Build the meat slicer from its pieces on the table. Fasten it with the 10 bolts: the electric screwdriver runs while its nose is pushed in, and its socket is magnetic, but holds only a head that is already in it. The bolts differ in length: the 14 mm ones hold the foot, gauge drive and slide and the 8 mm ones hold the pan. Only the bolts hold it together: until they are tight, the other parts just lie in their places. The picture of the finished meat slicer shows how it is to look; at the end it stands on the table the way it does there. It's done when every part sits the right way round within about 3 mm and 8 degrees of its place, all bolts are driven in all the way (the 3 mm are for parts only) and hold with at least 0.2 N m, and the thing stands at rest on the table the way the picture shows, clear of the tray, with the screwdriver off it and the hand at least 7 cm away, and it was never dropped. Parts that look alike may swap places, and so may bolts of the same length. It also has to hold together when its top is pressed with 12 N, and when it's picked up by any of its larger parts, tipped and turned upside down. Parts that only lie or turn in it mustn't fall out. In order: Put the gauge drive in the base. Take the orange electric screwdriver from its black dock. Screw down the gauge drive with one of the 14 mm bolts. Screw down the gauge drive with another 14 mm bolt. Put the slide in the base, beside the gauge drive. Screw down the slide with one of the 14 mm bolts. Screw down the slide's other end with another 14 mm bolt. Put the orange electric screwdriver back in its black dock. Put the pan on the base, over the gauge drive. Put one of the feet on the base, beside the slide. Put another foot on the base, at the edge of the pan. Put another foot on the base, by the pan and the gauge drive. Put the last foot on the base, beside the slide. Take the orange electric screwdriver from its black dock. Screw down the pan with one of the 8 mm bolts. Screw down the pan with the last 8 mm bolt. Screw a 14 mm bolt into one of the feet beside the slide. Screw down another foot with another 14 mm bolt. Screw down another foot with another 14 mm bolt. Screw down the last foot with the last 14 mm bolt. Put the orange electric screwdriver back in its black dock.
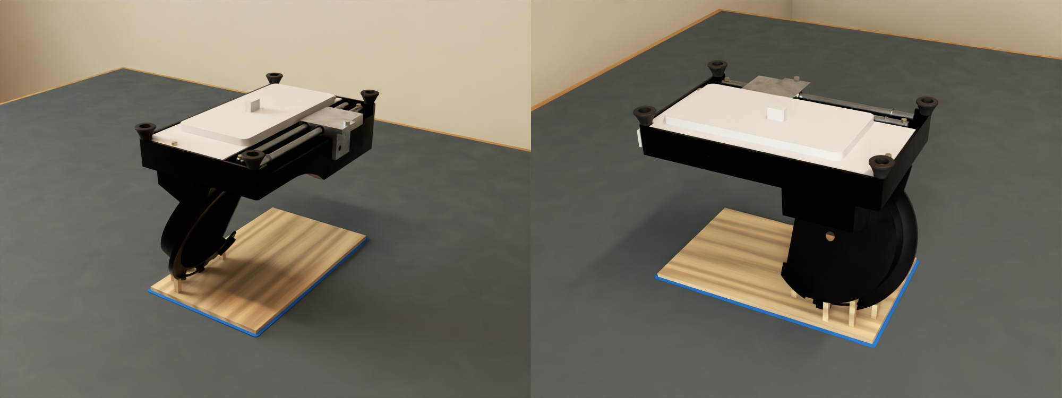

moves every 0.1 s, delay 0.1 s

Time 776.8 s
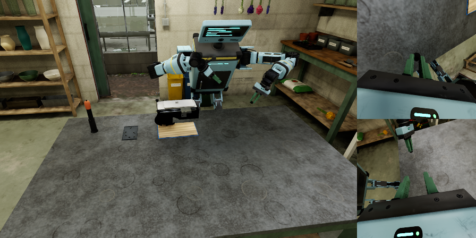C532 R564629568578562508511499401037e457621594 L627673581451587495420457541014e708616638

R513484505504499471500 L462460492504491523500e498498496
R512483504505500471500 L464458492505492523500
R510484504504500473500 L464457491505492524500
R509487504503499478500 L465459492506493524500
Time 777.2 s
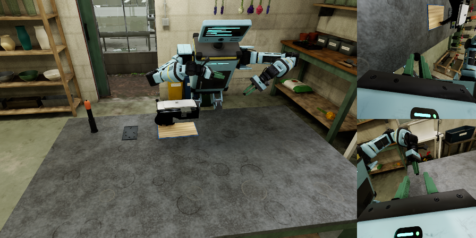C532 R569621570597522511511500401037e453636598 L610655578425565492435429527014e707616636

R507491503502499484500 L465459494507494524500
R504495502502500489500 L464459494507495525500
R501497501e501507501 L464458494507496525500
R500499500 L467458494507497524500e490511482
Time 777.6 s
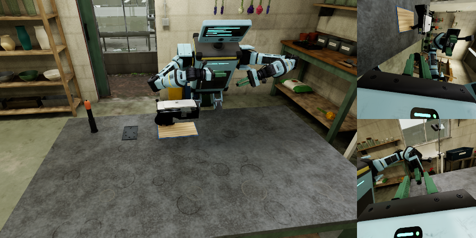C532 R571618571599500512512500401037e455648600 L594637575407535490464408513014e705619631

L469460495507498522500
L472464495506498520500
L481475496505499514500
L489485497503499509500
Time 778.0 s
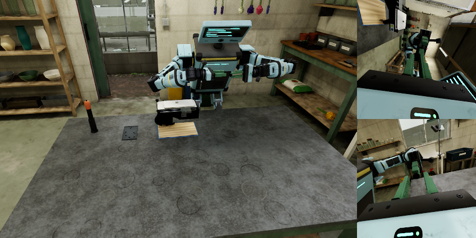C532 R571617571599500512512500401037e455648600 L581620573401506489494400502014e700624623

L495493498501499505500
L498498500
hold
hold
hold
